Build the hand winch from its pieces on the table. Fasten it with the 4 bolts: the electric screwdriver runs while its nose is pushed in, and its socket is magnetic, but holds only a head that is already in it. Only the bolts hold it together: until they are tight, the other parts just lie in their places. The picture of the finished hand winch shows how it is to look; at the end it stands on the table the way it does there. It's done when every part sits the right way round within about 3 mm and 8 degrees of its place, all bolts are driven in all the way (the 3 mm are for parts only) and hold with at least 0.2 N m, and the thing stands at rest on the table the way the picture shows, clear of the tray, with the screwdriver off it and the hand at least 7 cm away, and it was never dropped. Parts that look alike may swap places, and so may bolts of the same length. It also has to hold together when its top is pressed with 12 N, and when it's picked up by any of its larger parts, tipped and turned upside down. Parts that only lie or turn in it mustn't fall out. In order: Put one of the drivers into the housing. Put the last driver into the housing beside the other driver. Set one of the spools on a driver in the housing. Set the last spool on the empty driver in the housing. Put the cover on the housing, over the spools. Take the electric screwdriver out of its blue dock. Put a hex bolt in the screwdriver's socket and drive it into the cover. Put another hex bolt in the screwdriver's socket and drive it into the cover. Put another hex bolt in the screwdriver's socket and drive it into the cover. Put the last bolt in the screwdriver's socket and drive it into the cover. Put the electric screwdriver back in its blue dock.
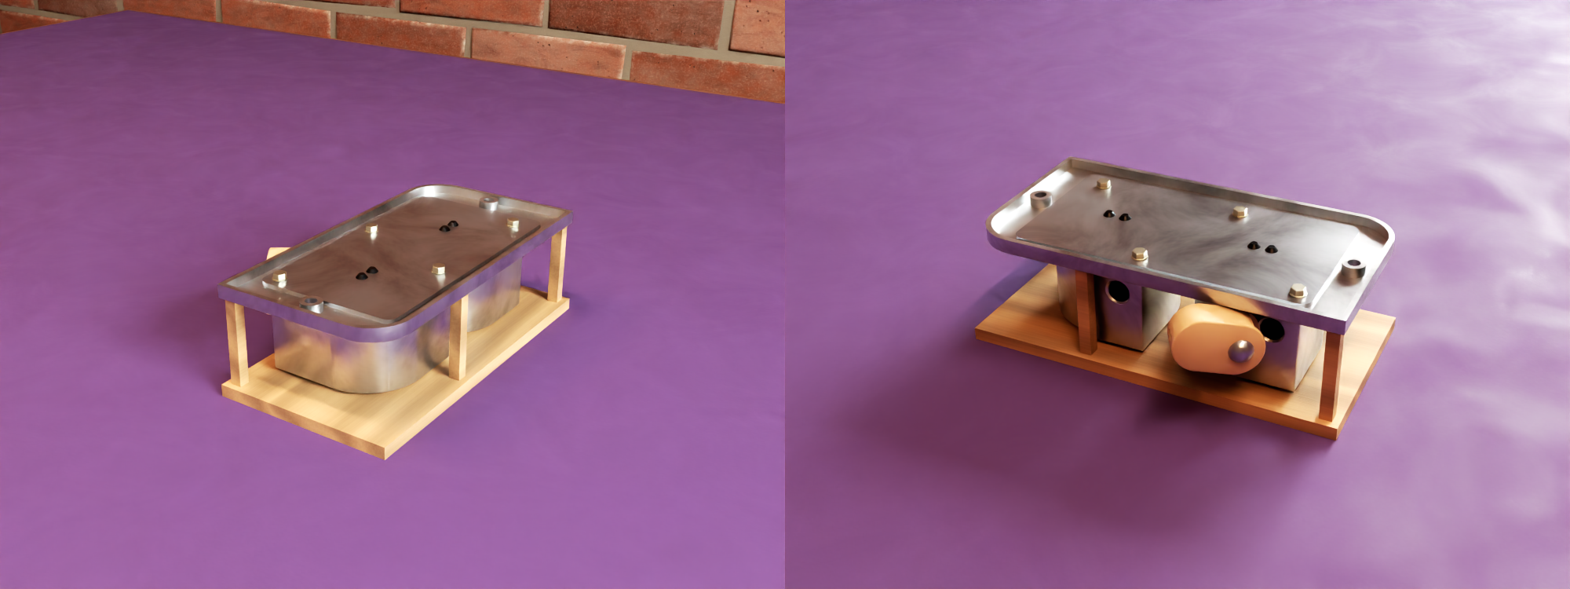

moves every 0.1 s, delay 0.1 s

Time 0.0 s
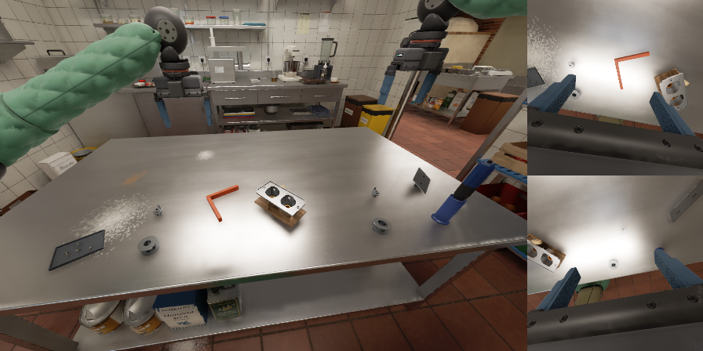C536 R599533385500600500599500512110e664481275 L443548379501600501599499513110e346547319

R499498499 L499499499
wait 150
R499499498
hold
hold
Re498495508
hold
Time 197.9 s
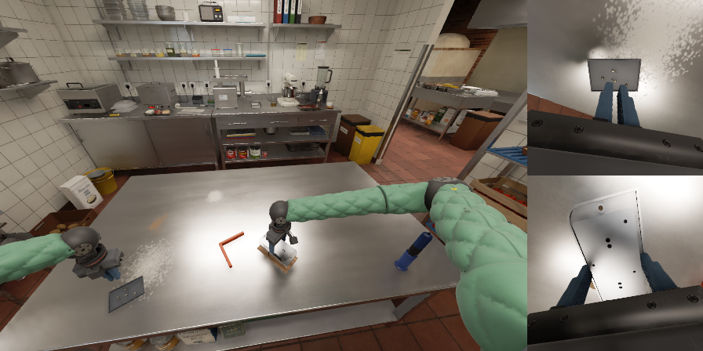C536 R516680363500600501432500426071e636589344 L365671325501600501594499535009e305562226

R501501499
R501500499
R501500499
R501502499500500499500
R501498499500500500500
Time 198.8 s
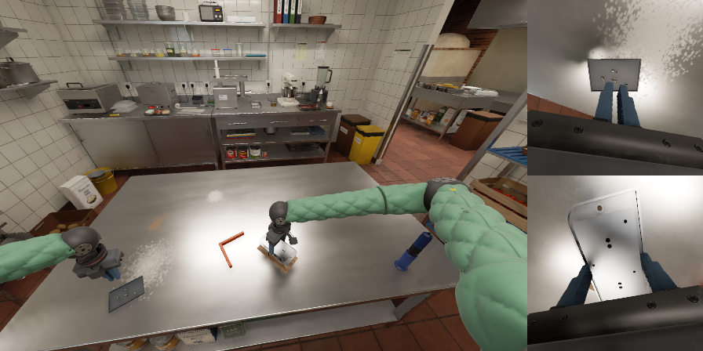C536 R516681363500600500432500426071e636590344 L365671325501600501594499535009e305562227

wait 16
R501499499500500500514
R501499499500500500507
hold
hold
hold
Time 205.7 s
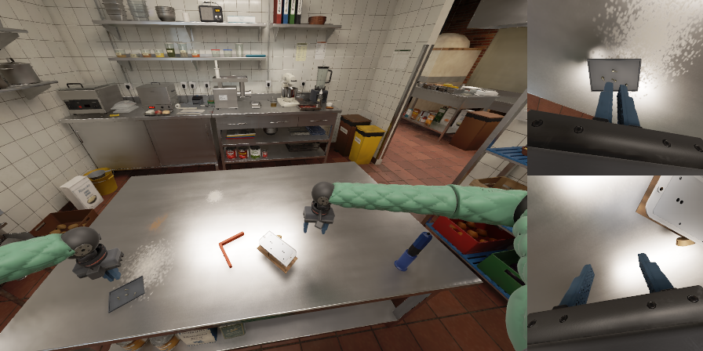C536 R557661369500600500401500514066e668578315 L365672325501600501594499535009e304562227

R551484507500532500500
R552484507500533500500
R551484506500533500500
R550484506500532500495
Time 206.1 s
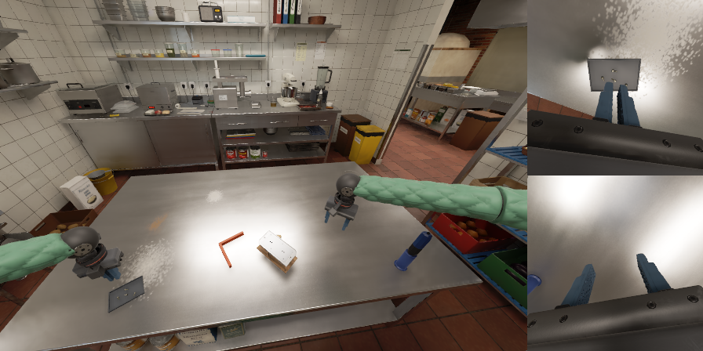C536 R579654373500600500419500559062e679571300 L364671325501600501594499535009e304562227

R550484505500532500500
R549485502499532499500
R549484495499532499500
R548484487500533500500
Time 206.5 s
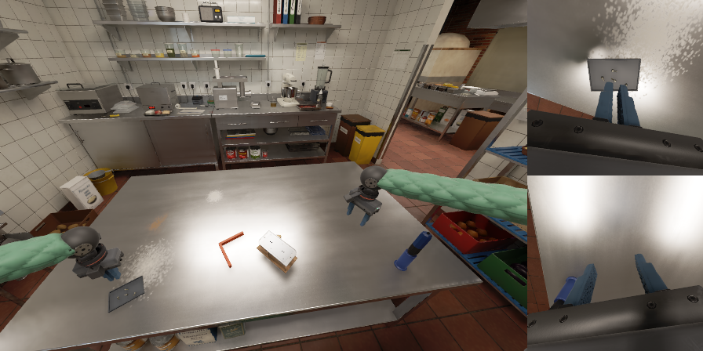C536 R600648375500600500457500590057e686567285 L364671325501600501594499535009e304562227

R544485478500532500500
R544485474500532500503
R543485473500532500500
R543485473500532500495
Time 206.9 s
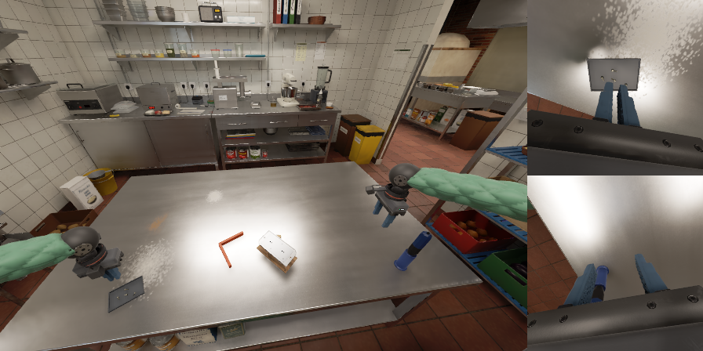C536 R618642369500600500499500600057e692561266 L364671325501600501594499535009e304562227

R544484473500532499500
R543484473499532500500e504493459
R540485475499530500500 Le500500505
R534487478500526500500e501496469
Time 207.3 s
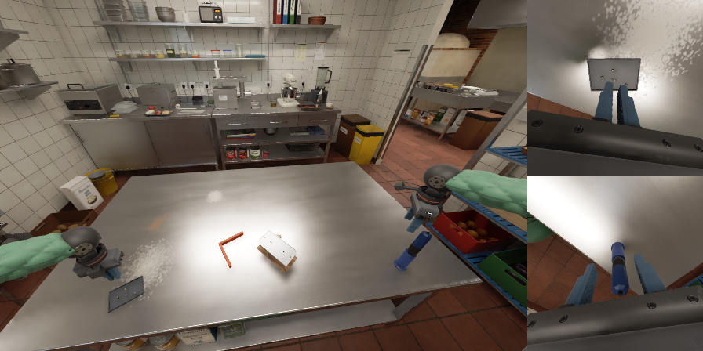C536 R639635356500600500552501586055e695555245 L364671326501600501594499535009e304562228

R522491486500517500500
R512496492500508500500
R504498497500503499500
hold
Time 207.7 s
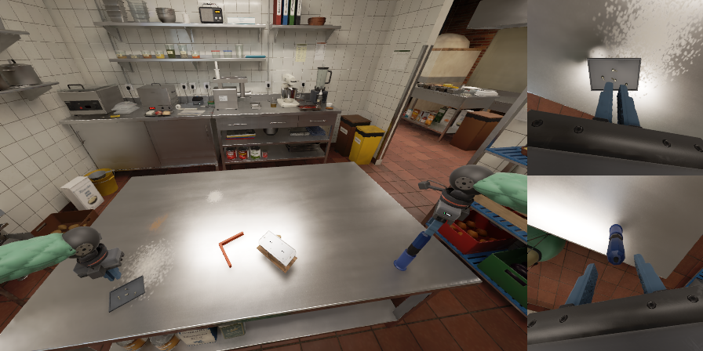C536 R650632350499600500573501568055e695554235 L364671326501600501593499535009e304562229

hold
hold
hold
hold
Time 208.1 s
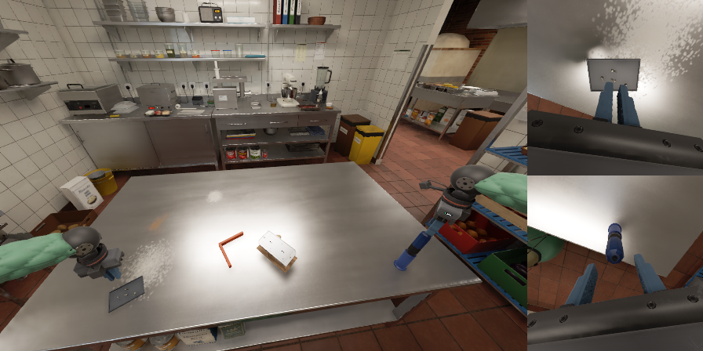C536 R650632350500600500574500568055e695554234 L364671326501600501594499535009e304562228

hold
hold
hold
hold
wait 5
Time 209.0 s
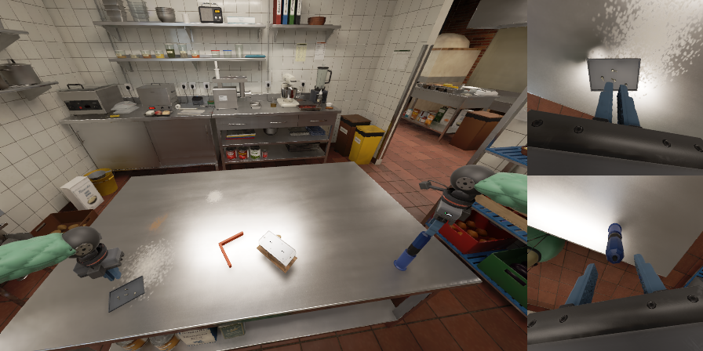C536 R650632350500600500573500568055e695554234 L364671326501600501594499535009e304562228

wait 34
R500499499500500500503
R500501499500501500500
R500505499500502500500
R500512499500504500495
R500518499500506500500
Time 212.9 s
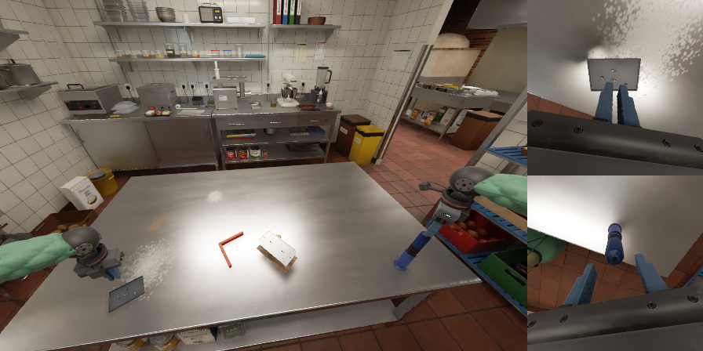C536 R650634350500600500575500566058e695554235 L364671326501600501594499535009e304562229

R500524499500505500500
R500528500500503500500
R499528499
R499525499
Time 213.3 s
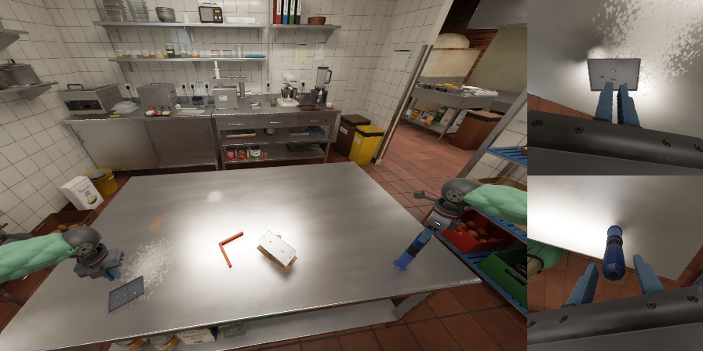C536 R650646350500600499579501561053e695554238 L364671326501600501594499535009e304562228

R500521499
R500515499
R499509499
R499507499
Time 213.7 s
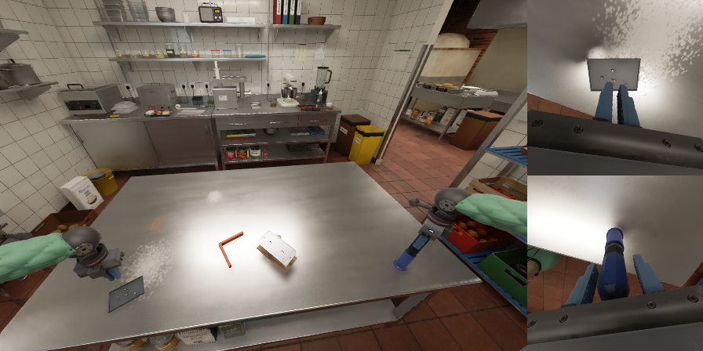C536 R650654350500600499579501562053e695554241 L364671326501600501594499535009e304562228

hold
R500500498
R500499499
R499499499500500500503
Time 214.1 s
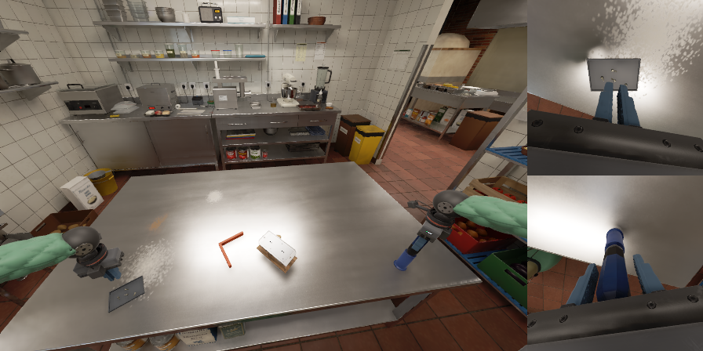C536 R650656350500600499579501561053e695555242 L364671326501600501594499535009e304562228

R499499499
R500499499500500500460
R500498499500500500460
R499498499500500500460
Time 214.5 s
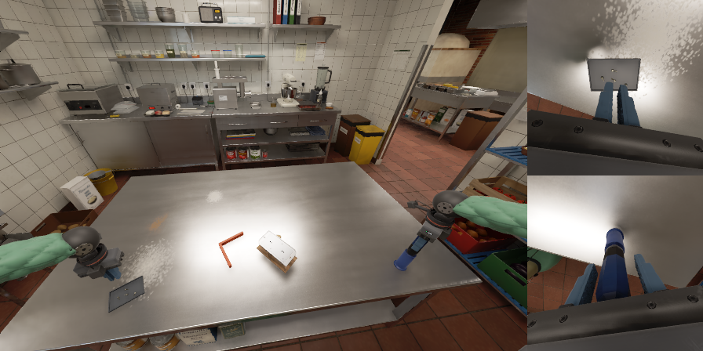C536 R650657350500600499579501561056e695555242 L364671326501600501594499535009e304562228

R499498499500500500460
R500499499500500500490
R500499499501500500490
R500499499501500500490
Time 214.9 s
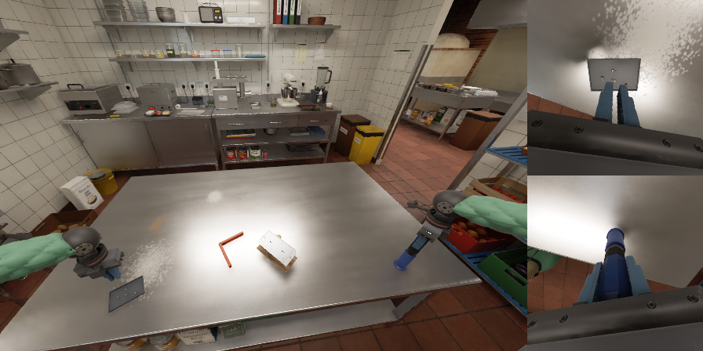C536 R650656350500600499579501561032e695555242 L364671326501600501594499535009e304562228

hold
hold
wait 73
R500497500 L500499499500501500500
R500494499 L500500499500504500500
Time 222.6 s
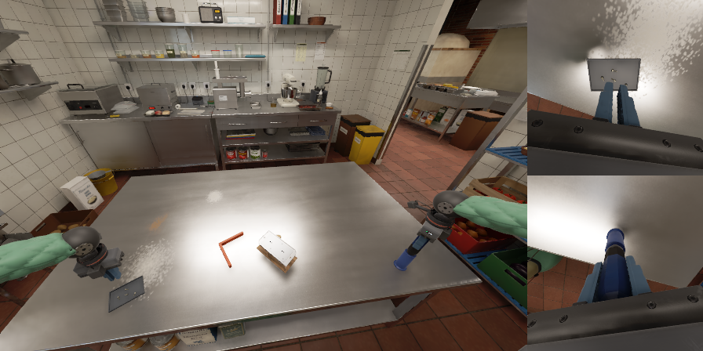C536 R650656350499600499579501561032e695554242 L364671326501600501594499535009e304562228

R500487499 L500502499500511500500
R500474499e500502495 L501505499500523500500
R499462499 L501508498500534500500
R499457499 L501509498500540500500
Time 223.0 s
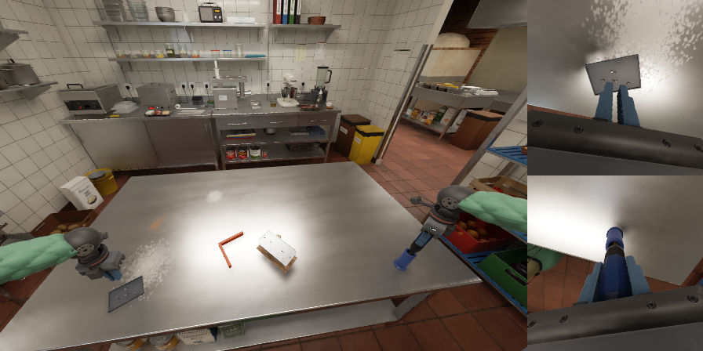C536 R650651350500600499579501561032e694554239 L364672326501600501599499517009e304562229

R499456499 L501510498501543500500
R499456499 L502511499501544500500
R496458500e500503499 L501510499500544500500e501499513
R488466500500500501500 L501509499500542500500
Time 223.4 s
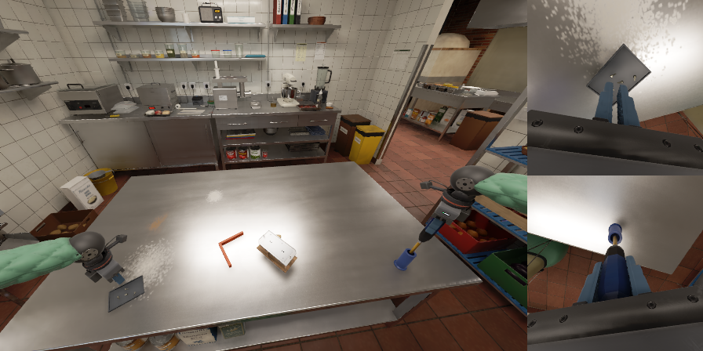C536 R650631350500600500579501561032e695552235 L366678326501600500586499449009e304564231

R476474500499499503500 L502510499500541500500
R462486500499499505500 L501511498500536500500
R451493501500498505500 L500511499500530500500
R447498500500498505500 L500511499500521500500
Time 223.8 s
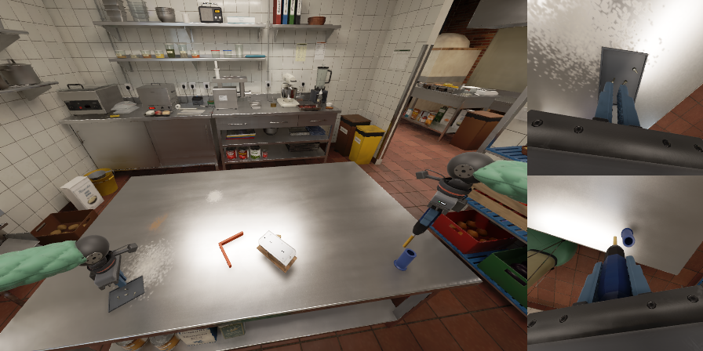C536 R640623351495600499578504562032e694554237 L366682326501600500548499412009e304564235

R446499500499498506500 L500510499500513500500
R447498500499498507500 L500508499500506500500
R446498500500498507500 L501506498500503500500
R447498500500498506500 L500504498
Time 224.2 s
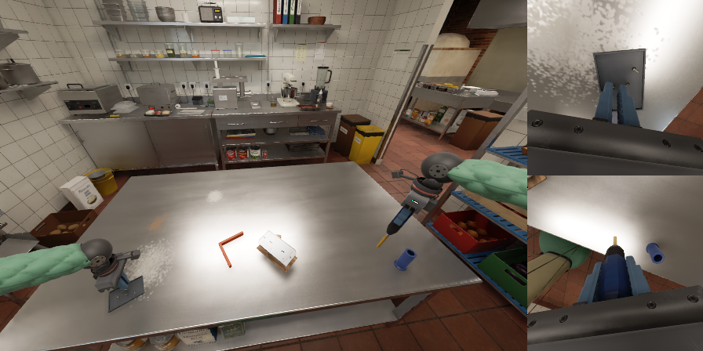C536 R617623351487599497576512564032e694555247 L367687325501600499528499404009e305565237

R447498500500498506500 L500502499
R448498501500498507500
R447498500499498507500
R447498500500498506500
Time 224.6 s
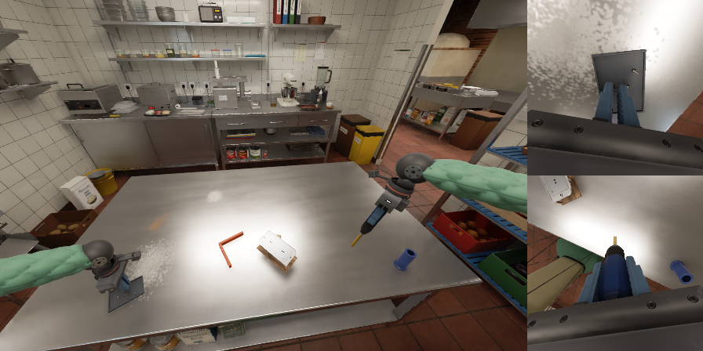C536 R591623352477597496572520567032e693558261 L367688325501600499527499404009e305565238

R447498500500498506500e489507542 L500499499
R446498501500498507500 Le500504502
R447498501500498507500e485507545
R448498501500498507500 Le500505501
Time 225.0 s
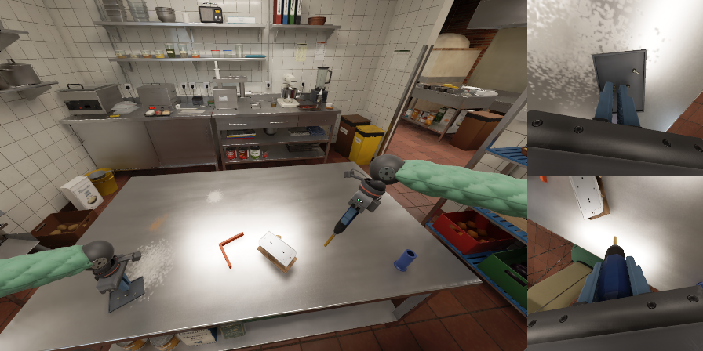C536 R571623352470595495568525568032e689563278 L367689325501600499527499404009e305566238

R448494502500499506500e481503546 L500497500501500500500
R447499500500499506500 Le501504503
R447497501501498507500
R447500500500498507500
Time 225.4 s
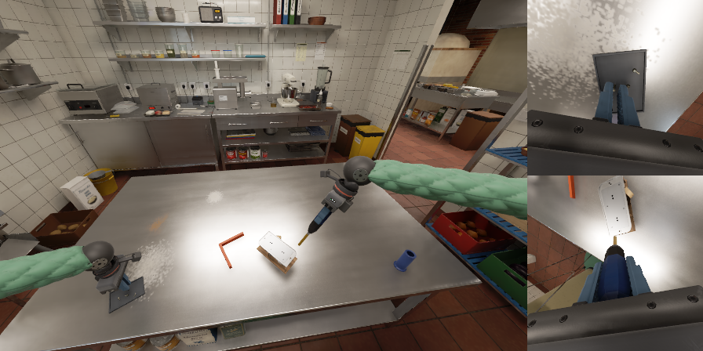C536 R549624352461592494564531570032e681566296 L367689325501600500527499404009e305567237

R448499501500498507500e473511545
R448498502501498507500 Le500501505
R448497501501499506500
R448496501500499507500
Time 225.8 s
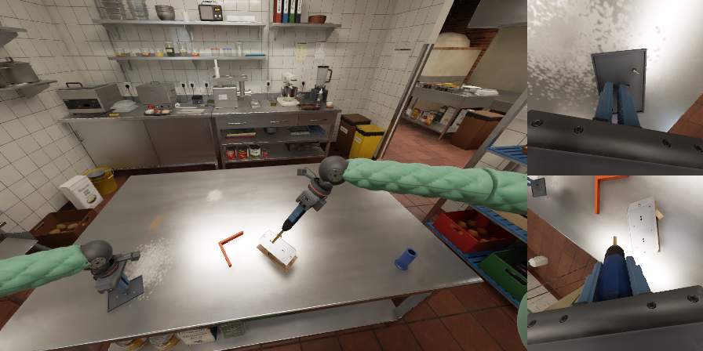C536 R526622353453588493559537572032e671568314 L367688324501600499527499404009e305566236

R448499501500498507500
R449498501501498507500
R450497501501499507500
R448497501500499507500e460513534
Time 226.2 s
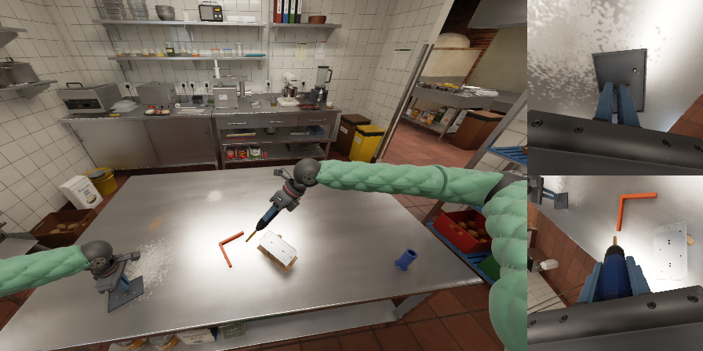C536 R500622353444583492553543573032e656574330 L367688324501600500527499404009e306565236

R448497502500498507500
R448498502501498507500
R450499501501499507500e458515528
R452498502501499506500
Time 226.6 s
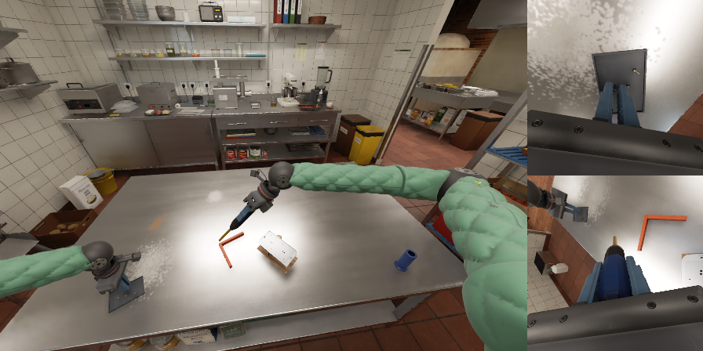C536 R480623354438578491547547575032e640581343 L368689324501600500527499404009e306566237

R453498502501499506500
R459499501501499505500
R467503500501500504500e469512513
R476506499501500503500
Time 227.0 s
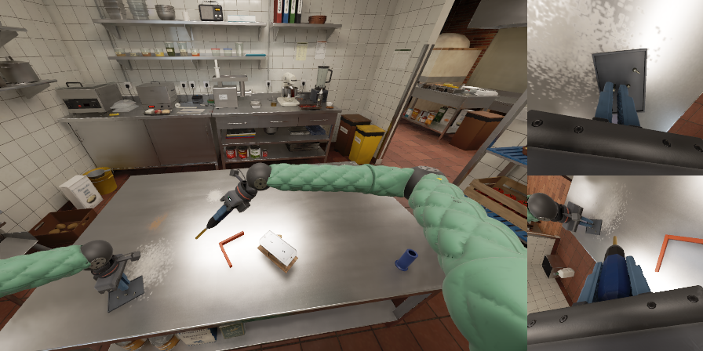C536 R458623355432573490542550576032e623586353 L368688324501600500527499404009e306565236

R483507499
R489507499500500501500
R493504499500500501500
R497502499
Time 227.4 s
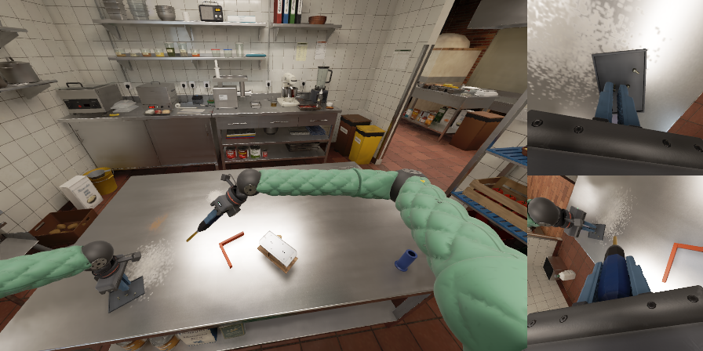C536 R450627354431571490541550576032e616590356 L368689324501600500527499404009e306566236

hold
R501498498
R501499498500500501500
hold
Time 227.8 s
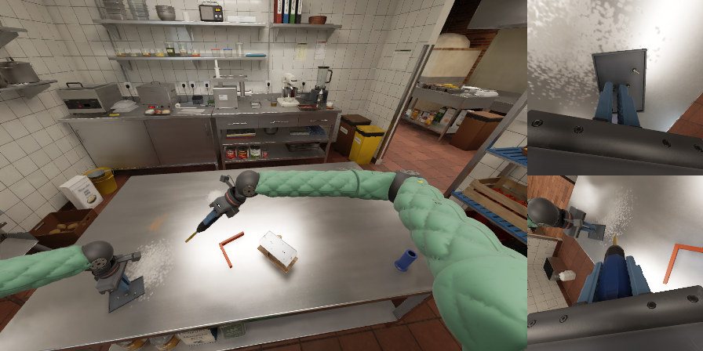C536 R450628354430571490541550576032e615591356 L368689324501600500527499404009e306566236

hold
hold
R501497499
hold
hold
R501498499
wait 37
L501500499500503500500
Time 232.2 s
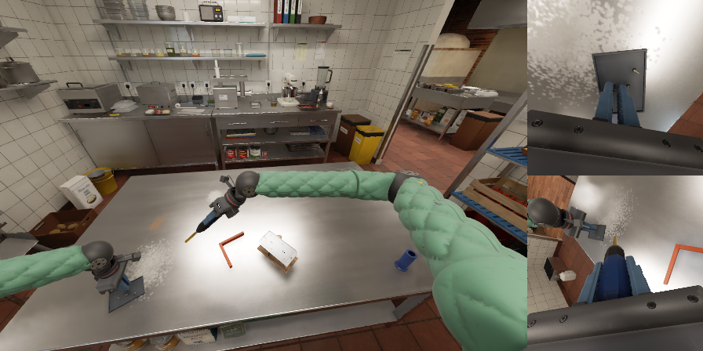C536 R449628354430571490541551576032e614591356 L368689324501600500527499404009e306566236

L502502499500506500500
L503504499500506500500
L502504499
L501504499
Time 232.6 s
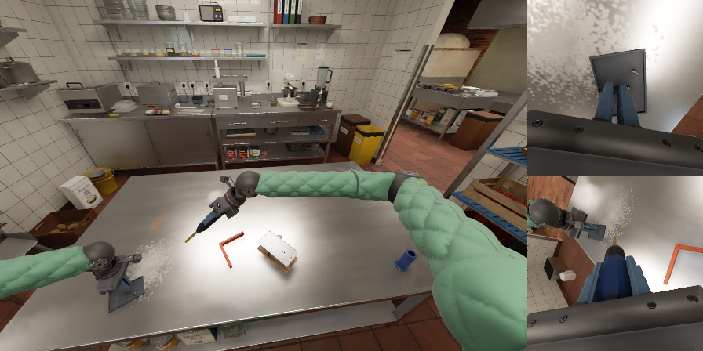C536 R449628354430571490541551576032e614591356 L369690324501600499520499402009e306566237

L500504498
L501504498
L501503499
L501503500
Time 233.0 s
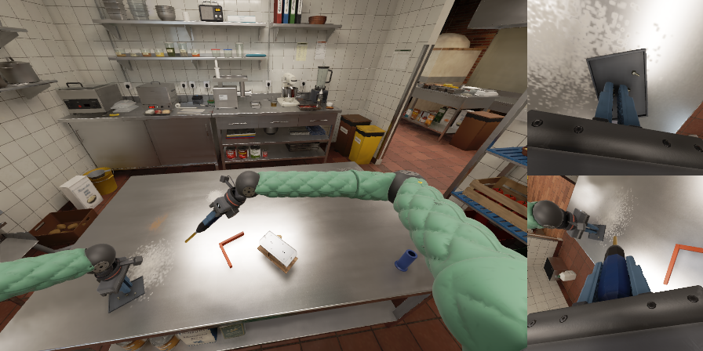C536 R449628354430571490541551576032e614591356 L368692324501600499520499402009e307567238

L501502500
L501502499
L501501499
L501501499
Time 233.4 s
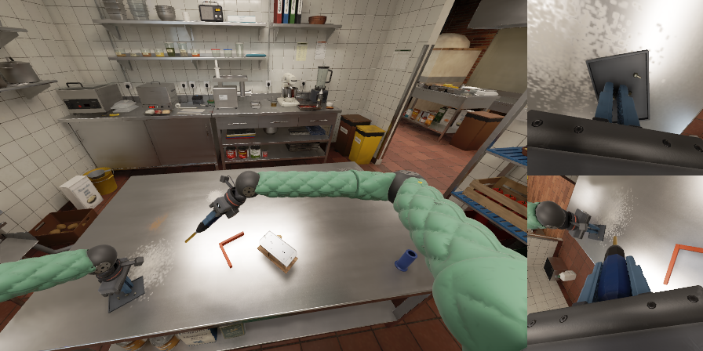C536 R449628354430571490541551576032e614591356 L368694324501600499520499402009e307567239

L501502499
L501498499
hold
hold
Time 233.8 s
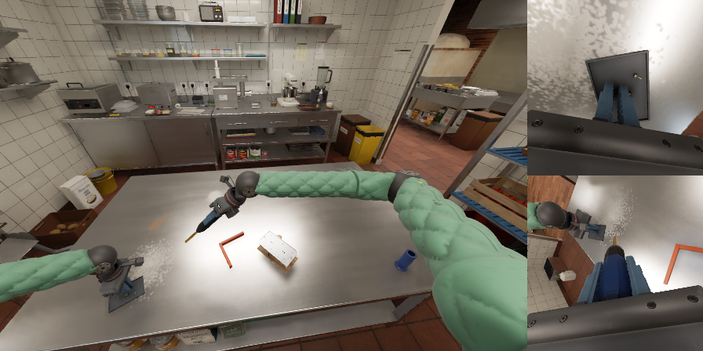C536 R449628354430571490541551576032e614591356 L368694324501600499520499402009e307567240

hold
hold
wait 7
L501499499
L501499499500500501492
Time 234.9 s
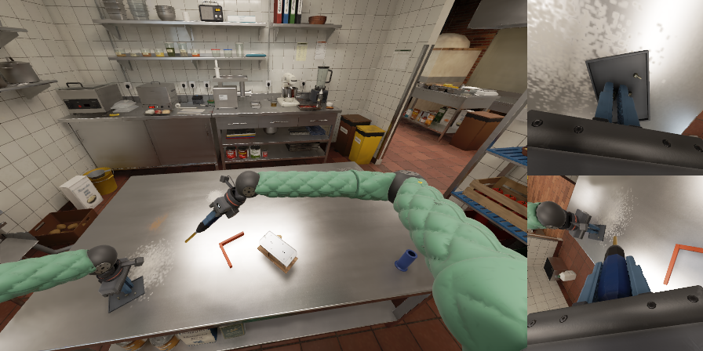C536 R449628354430571490541551576032e614591356 L369695324501600499520499402009e307567240

hold
hold
L501499499
hold
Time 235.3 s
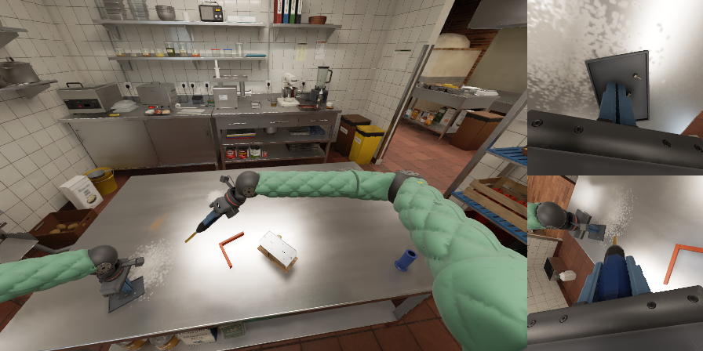C536 R449628354430571490541551576032e614591356 L368695324500600499520499402002e307567240

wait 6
L501496499
L501492499500499500500
L503483500500497499500
L507478502500491498500
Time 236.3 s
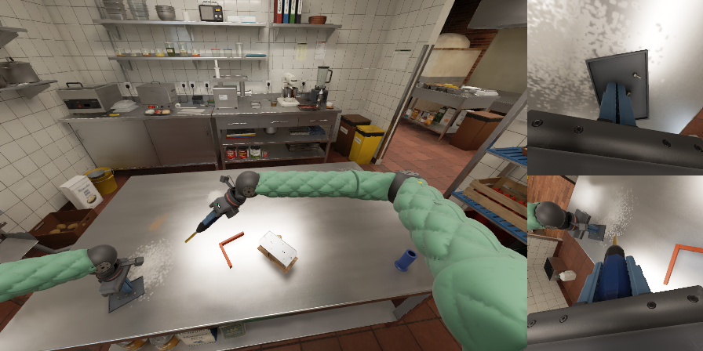C536 R449628354430571490541551576032e614591356 L369693324500600499520499402002e307567239

L513478505500478496500
L519482508499467494500
L522485511498461493500e502500514
L524487513497457492500
